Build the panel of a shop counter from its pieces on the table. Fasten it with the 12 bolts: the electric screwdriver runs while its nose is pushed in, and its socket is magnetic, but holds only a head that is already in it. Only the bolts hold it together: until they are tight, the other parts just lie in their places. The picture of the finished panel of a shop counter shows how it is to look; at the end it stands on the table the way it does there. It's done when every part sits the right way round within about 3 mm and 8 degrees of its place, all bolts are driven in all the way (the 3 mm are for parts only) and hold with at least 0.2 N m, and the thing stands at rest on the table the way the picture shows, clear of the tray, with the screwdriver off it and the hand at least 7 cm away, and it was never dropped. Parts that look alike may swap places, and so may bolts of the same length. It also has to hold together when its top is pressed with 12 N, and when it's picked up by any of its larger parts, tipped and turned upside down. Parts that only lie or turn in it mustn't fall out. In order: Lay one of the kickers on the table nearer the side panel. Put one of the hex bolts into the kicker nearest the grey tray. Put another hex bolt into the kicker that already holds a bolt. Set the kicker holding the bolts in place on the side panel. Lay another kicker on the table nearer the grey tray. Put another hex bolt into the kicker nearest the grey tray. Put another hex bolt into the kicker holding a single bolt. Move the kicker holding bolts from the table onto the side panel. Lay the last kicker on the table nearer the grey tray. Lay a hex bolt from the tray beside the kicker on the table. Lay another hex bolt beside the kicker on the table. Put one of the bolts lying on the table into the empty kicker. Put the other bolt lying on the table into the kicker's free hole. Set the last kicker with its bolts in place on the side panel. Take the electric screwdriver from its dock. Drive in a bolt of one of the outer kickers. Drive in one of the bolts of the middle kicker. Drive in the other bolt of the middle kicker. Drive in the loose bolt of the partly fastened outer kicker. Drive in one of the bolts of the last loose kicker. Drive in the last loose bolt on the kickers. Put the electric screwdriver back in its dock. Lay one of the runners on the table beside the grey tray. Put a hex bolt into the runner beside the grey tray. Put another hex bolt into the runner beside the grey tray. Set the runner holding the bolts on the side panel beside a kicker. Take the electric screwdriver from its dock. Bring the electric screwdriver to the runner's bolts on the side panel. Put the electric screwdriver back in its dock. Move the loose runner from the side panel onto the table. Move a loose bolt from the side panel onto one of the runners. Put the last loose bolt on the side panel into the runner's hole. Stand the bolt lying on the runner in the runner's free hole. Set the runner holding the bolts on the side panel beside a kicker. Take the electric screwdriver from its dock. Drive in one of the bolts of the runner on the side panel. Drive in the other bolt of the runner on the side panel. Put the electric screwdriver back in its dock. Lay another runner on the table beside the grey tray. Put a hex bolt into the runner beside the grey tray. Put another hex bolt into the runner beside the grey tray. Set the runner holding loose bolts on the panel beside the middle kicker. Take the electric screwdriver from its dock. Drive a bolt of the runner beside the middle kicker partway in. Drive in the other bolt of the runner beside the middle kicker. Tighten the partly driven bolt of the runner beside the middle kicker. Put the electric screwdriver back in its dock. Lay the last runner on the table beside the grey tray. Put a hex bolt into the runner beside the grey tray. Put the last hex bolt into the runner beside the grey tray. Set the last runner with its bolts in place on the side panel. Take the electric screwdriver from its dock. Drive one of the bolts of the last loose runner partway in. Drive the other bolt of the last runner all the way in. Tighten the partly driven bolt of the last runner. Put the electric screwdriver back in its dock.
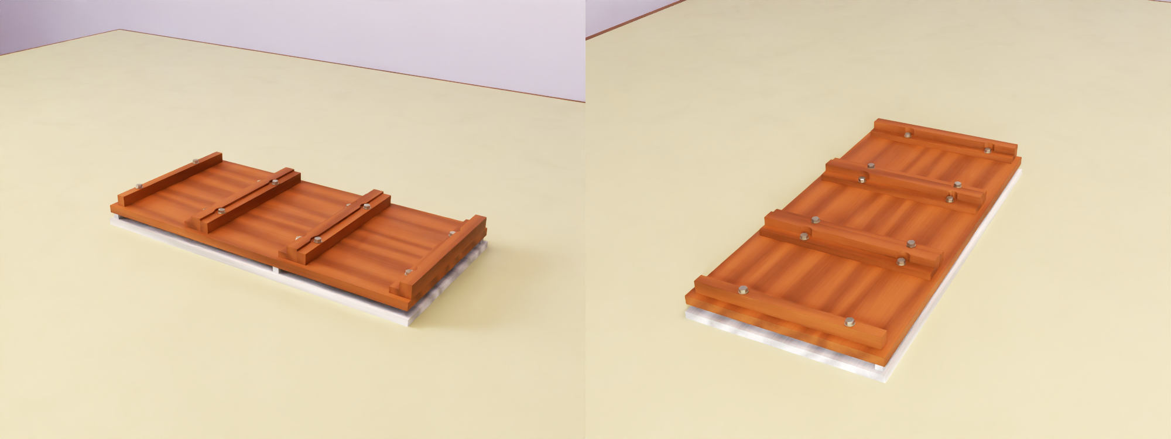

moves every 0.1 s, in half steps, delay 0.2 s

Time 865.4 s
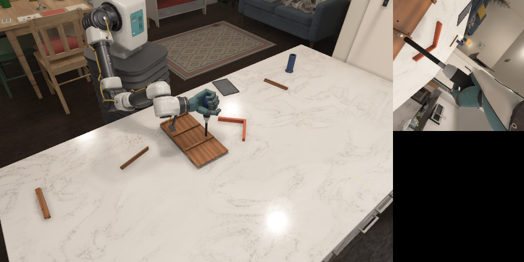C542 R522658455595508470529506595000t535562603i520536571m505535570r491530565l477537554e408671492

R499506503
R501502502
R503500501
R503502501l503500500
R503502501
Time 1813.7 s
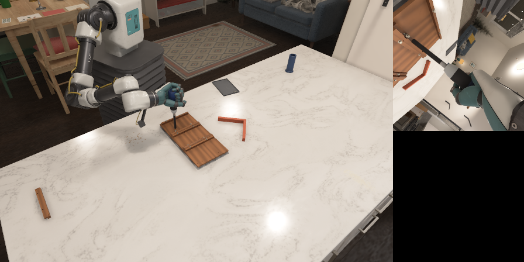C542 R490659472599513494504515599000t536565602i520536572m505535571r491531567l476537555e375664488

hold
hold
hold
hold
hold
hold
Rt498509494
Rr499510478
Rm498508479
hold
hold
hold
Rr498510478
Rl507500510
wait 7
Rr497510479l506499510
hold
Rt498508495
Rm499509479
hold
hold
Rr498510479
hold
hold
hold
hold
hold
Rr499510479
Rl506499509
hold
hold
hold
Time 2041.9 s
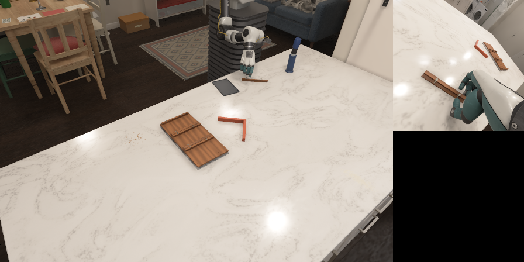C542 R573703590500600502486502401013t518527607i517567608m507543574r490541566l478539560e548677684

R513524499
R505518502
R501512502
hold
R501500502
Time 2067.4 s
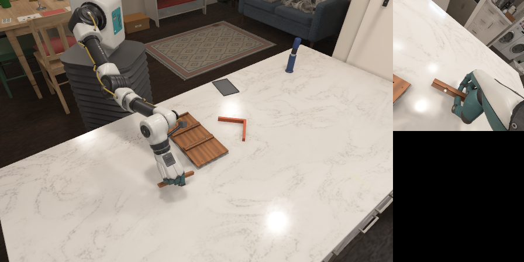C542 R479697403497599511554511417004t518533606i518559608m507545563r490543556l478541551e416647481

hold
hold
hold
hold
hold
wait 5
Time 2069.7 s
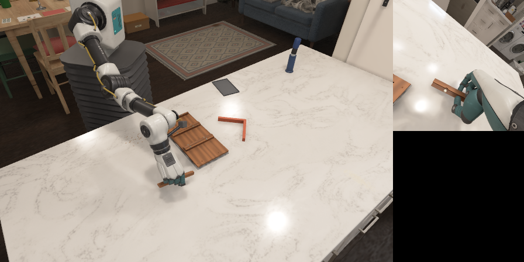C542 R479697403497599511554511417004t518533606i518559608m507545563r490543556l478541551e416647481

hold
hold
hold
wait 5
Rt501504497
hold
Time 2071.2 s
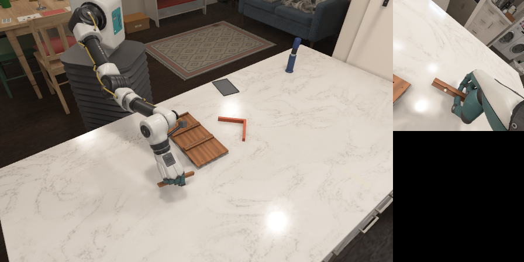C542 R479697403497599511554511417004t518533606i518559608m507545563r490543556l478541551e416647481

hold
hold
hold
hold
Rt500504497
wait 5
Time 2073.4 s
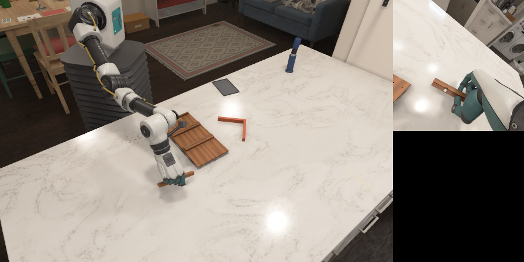C542 R479697403497599511554511417004t518533606i518559608m507545563r490543556l478541551e416647481

hold
hold
hold
hold
hold
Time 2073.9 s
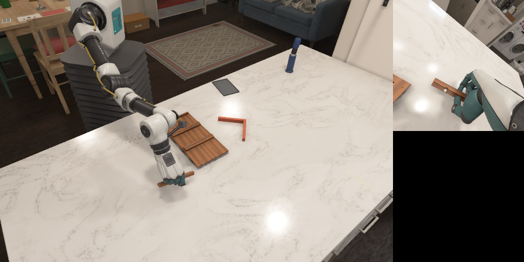C542 R479697403497599511554511417004t518533606i518559608m507545563r490543556l478541551e416647481

hold
hold
hold
hold
hold
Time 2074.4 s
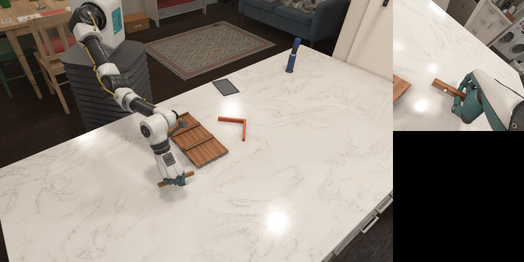C542 R479697403497599511554511417004t518533606i518559608m507545563r490543556l478541551e416647481

hold
hold
hold
hold
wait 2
Ri501497499
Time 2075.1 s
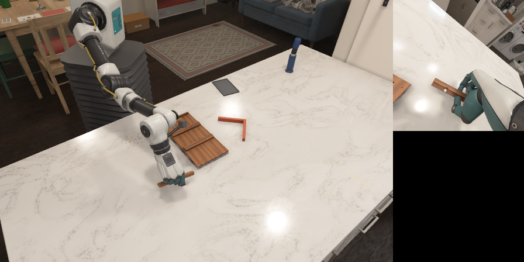C542 R479697403497599511554511417004t518533606i518559608m507545563r490543556l478541551e416647481

hold
hold
hold
Rt500504497i500496499
hold
hold
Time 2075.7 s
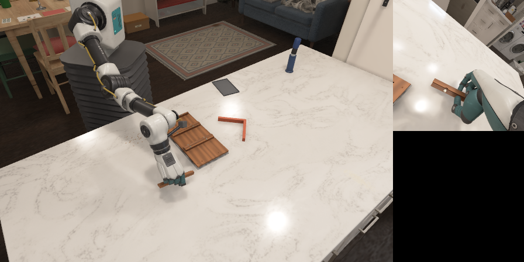C542 R479697403497599511554511417004t518533606i519560608m507545563r490543556l478541551e416647481

hold
hold
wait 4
Ri501496498
hold
hold
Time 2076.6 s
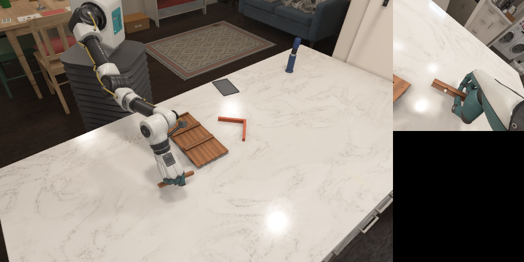C542 R479697403497599511554511417004t518533606i518560608m507545563r490543556l478541551e416647481

hold
hold
hold
hold
hold
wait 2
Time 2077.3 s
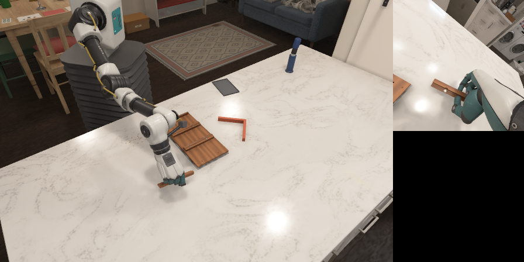C542 R479697403497599511554511417004t518533606i518560608m507545563r490543556l478541551e416647481

hold
hold
hold
hold
hold
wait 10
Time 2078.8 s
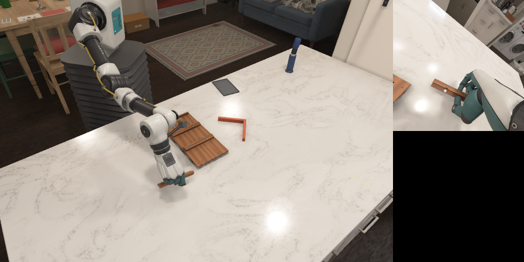C542 R479697403497599511554511417004t518533606i518560608m507545563r490543556l478541551e416647481

hold
hold
hold
hold
hold
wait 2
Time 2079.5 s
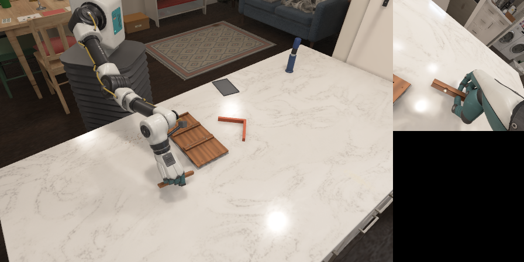C542 R479697403497599511554511417004t518533606i518560608m507545563r490543556l478541551e416647481

hold
hold
hold
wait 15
Rt501503497
hold
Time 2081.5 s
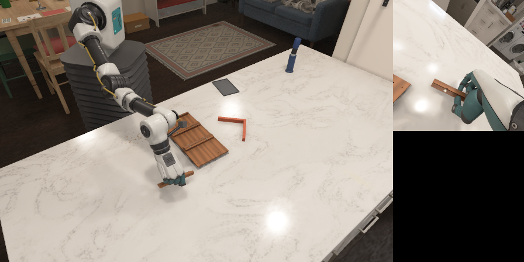C542 R479697403497599511554511417004t518533606i518560608m507545563r490543556l478541551e416647481

hold
hold
hold
hold
hold
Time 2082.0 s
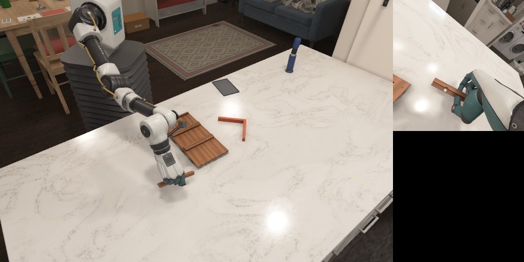C542 R479697403497599511554511417004t518533606i519560608m507545563r490543556l478541551e416647481

hold
hold
hold
hold
hold
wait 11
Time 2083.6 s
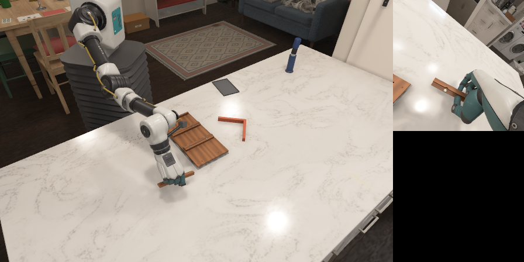C542 R479697403497599511554511417004t518533606i519560608m507545563r490543556l478541551e416647481

hold
hold
hold
hold
hold
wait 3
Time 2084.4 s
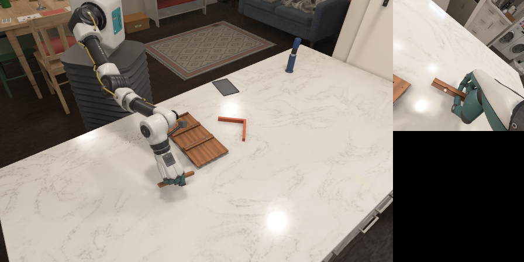C542 R479697403497599511554511417004t518533606i519560608m507545563r490543556l478541551e416647481

hold
Rt500503497
hold
hold
hold
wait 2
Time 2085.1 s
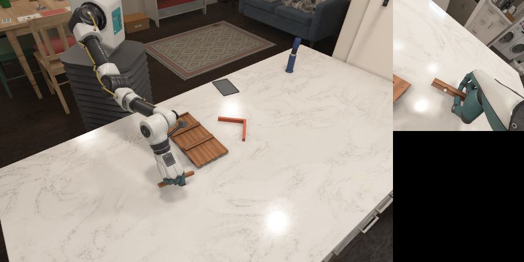C542 R479697403497599511554511417004t518533606i518560608m507545563r490543556l478541551e416647481

hold
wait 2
R493494503
R487490506499498498500
R475482507
R467474509500496500500
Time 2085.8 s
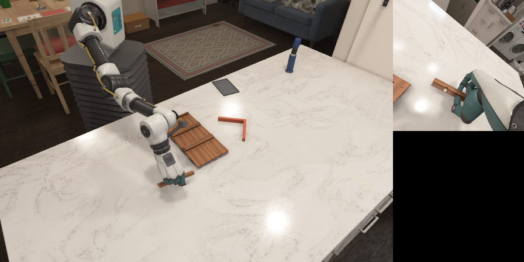C542 R478697403497599511554511417004t518533606i518560608m507545563r490543556l478541551e415648481

R460470510500496500500
R458470509500496500500
R462474509
R472480506500498500500
R485488507
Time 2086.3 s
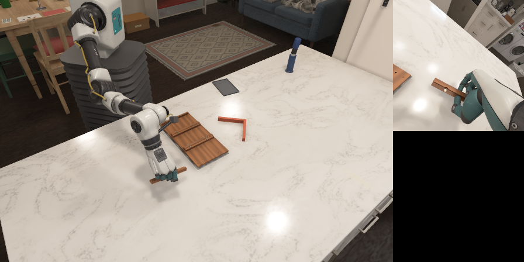C542 R469692404497599510557510418004t518533606i518560608m507545563r490543556l478541551e401653477

hold
hold
Ri500495498
Rt499503498
hold
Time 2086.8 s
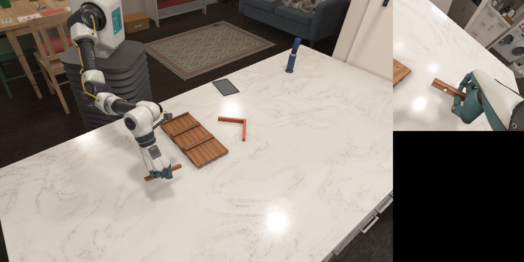C542 R467691405497599510557510419004t518533606i518560608m507545563r490543556l478541551e398653476

hold
hold
hold
B505506500
B513517500
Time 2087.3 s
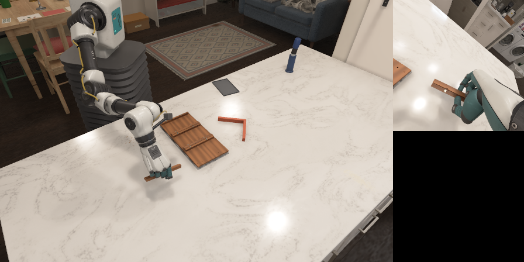C542 R467691405497599510557511419004t517533606i518560608m507545563r490543556l478541551e398653476

B522528500
B526532501
B523528501
B514518501
hold
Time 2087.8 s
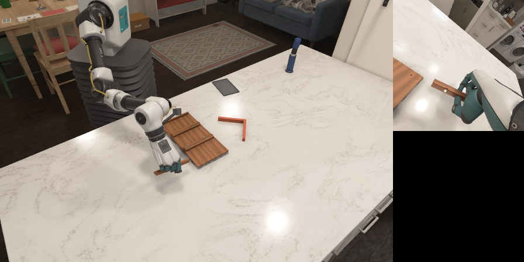C542 R480690414497599510558510419004t517533606i518560608m507545563r490543556l478541551e411653486

hold
Rt501503497
hold
hold
hold
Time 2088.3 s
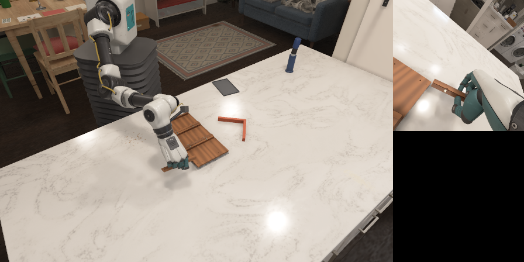C542 R481691415497599511557511419004t518533606i518560608m507545563r490543556l478541551e412653487

hold
hold
hold
hold
hold
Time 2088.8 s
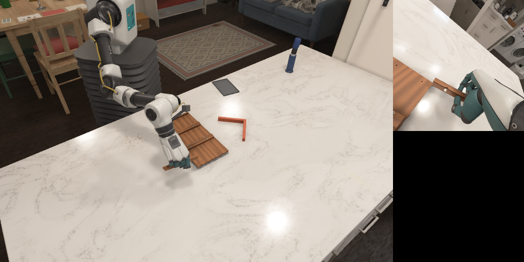C542 R482691416497599510558510419004t518533606i518560608m507545563r490543556l478541551e412653487

hold
hold
hold
hold
R499502503
R499512503t499503497
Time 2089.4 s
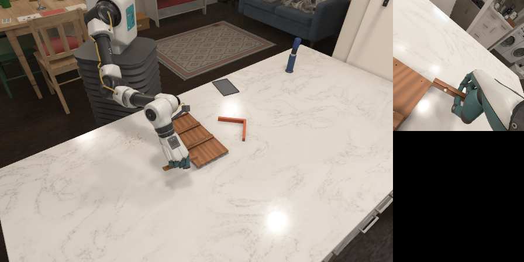C542 R482691416497599510558511419004t518533606i518560608m507545563r490543556l478541551e413653487

R499522503
R496528502
R496524502
R496518502
hold
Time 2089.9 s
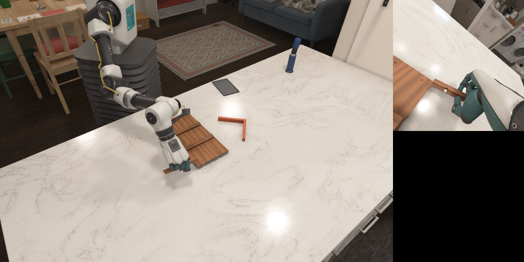C542 R482696416497599511558511419004t517533606i518560608m507545563r490543556l478541551e413654488

hold
R499496503
hold
hold
hold
hold
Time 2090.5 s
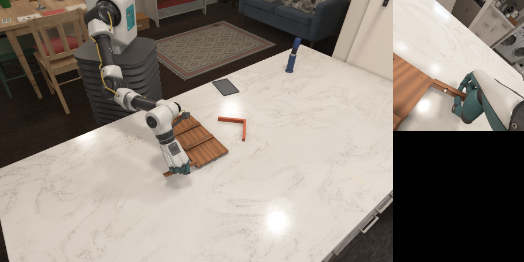C542 R482698416497599510558511419004t517533606i518560608m507545563r490543556l478541551e413655488

hold
hold
hold
hold
hold
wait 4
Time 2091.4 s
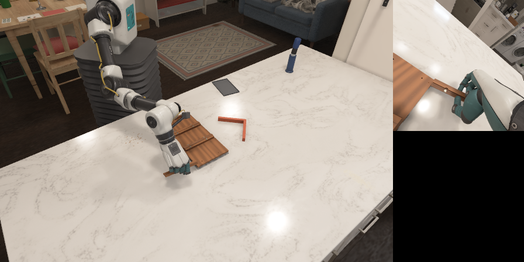C542 R482698416497599510558510419004t517533606i518560608m507545563r490543556l478541551e413655488

hold
Rt500503498
hold
hold
hold
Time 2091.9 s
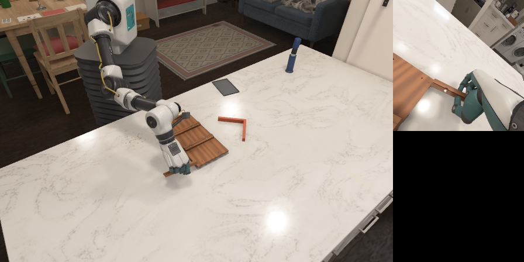C542 R482698416497599510558510419004t517533606i518560608m507545563r490543556l478541551e413655488

hold
hold
hold
hold
hold
hold
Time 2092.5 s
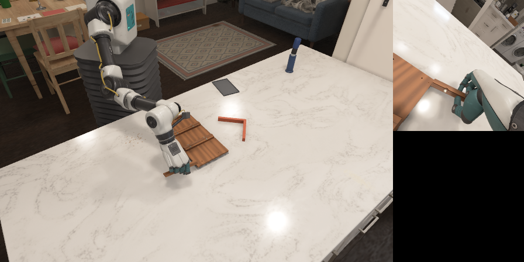C542 R482698416497599510558510419004t517533606i518559608m507545563r490543556l478541551e413655488

hold
hold
hold
hold
hold
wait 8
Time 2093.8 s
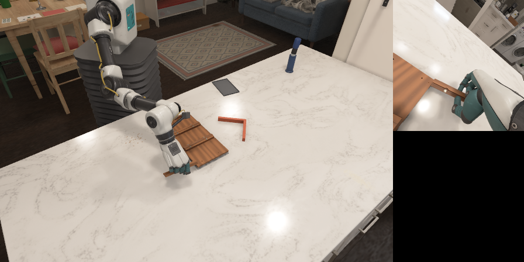C542 R482698416497599510558510419004t517533606i518559608m507545563r490543556l478541551e413655488

hold
hold
hold
hold
hold
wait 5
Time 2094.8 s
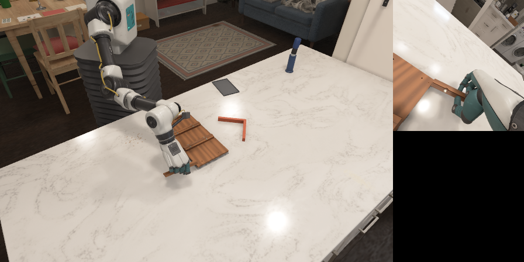C542 R482698416497599510558510419004t517533606i518559608m507545563r490543556l478541551e413655488

Ri501496498
hold
hold
hold
hold
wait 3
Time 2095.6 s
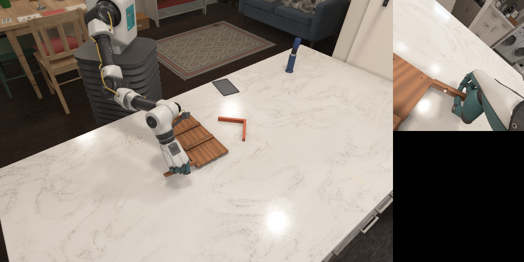C542 R482698416497599510558510419004t517533606i518559608m507545563r490543556l478541551e413655488

hold
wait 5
Rt501504497
hold
hold
hold
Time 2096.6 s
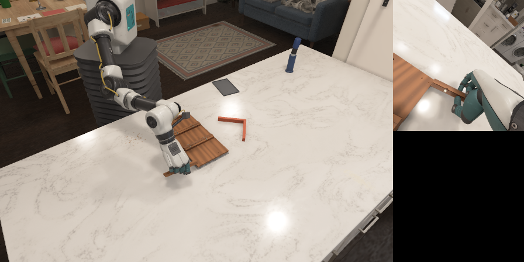C542 R482698416497599510558510419004t518533606i518559608m507545563r490543556l478541551e413655488

hold
hold
hold
hold
hold
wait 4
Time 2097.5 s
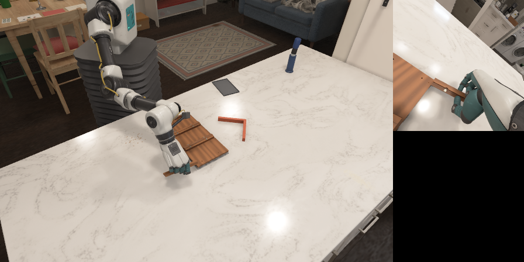C542 R482698416497599510558510419004t518533606i519559608m507545563r490543556l478541551e413655488

hold
hold
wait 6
Ri500496499
hold
hold
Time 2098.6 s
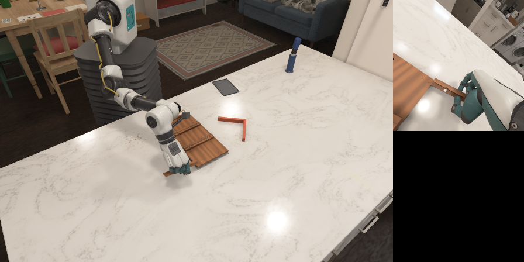C542 R482698416497599510558510419004t518533606i518559608m507545563r490543556l478541551e413655488

hold
hold
hold
hold
hold
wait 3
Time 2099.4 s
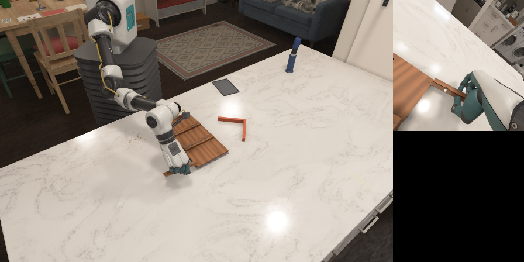C542 R482698416497599510558510419004t518533606i518560608m507545563r490543556l478541551e413655488

Rt500503497
Ri501496498
hold
hold
hold
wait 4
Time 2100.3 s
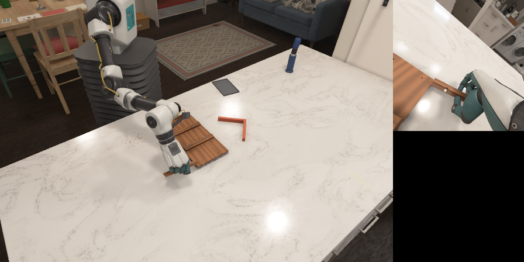C542 R482698416497599510558510419004t518533606i518560608m507545563r490543556l478541551e413655488

hold
hold
hold
hold
hold
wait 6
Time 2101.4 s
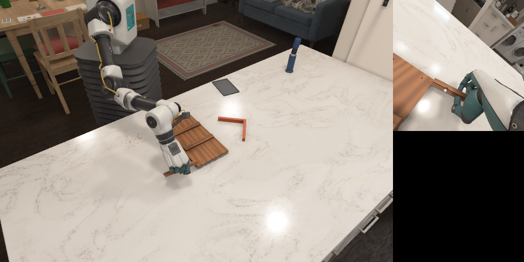C542 R482698416497599510558510419004t518533606i518560608m507545563r490543556l478541551e413655488

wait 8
Rt499503497
hold
hold
hold
hold
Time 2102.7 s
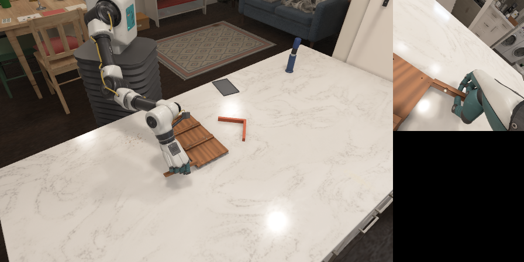C542 R482698416497599510558510419004t517533606i518560608m507545563r490543556l478541551e413655488

hold
hold
hold
hold
hold
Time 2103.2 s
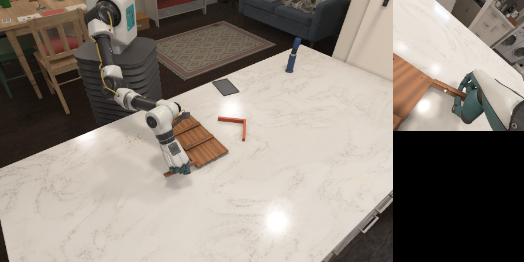C542 R482698416497599510558510419004t517533606i518560608m507545563r490543556l478541551e413655488

hold
hold
hold
hold
hold
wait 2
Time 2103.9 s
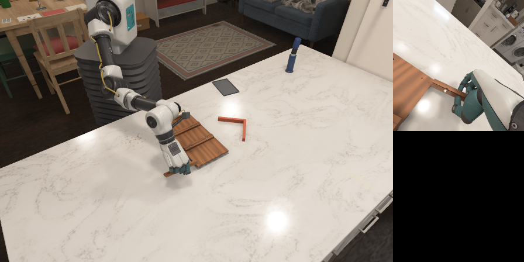C542 R482698416497599510558510419004t517533606i518560608m507545563r490543556l478541551e413655488

Rt500503497
hold
hold
hold
hold
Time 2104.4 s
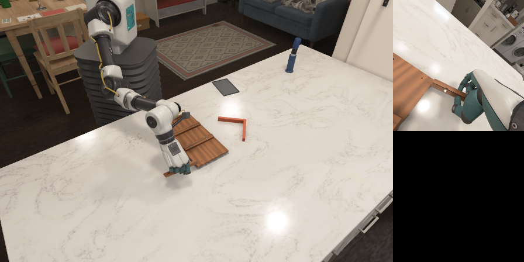C542 R482698416497599510558510419004t518533606i518560608m507545563r490543556l478541551e413655488

hold
hold
hold
hold
hold
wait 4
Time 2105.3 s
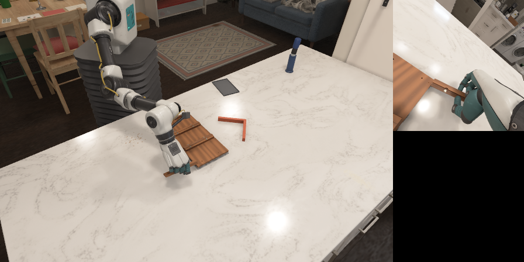C542 R482698416497599510558510419004t518533606i518560608m507545563r490543556l478541551e413655488

hold
hold
hold
hold
hold
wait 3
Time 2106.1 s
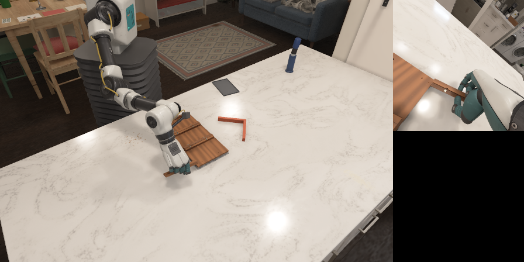C542 R482698416497599510558510419004t518533606i518560608m507545563r490543556l478541551e413655488

Rt501503498
hold
hold
hold
hold
